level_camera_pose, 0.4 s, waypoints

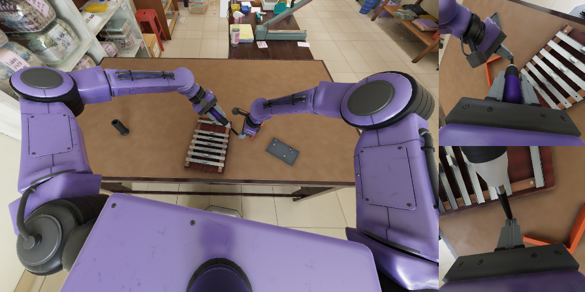R 112 630 403, -25 97 6, 24 0 97, 2. L 0 519 430, 62 77 -13, -75 54 -38, 31. Base. Camera 688, 0 88 48, 100 0 0
R528657351475597506524500597002 L500630357562577487425554462031 B500500500

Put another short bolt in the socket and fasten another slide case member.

R527658350475597506524500597000 L500630357562577486425554462021
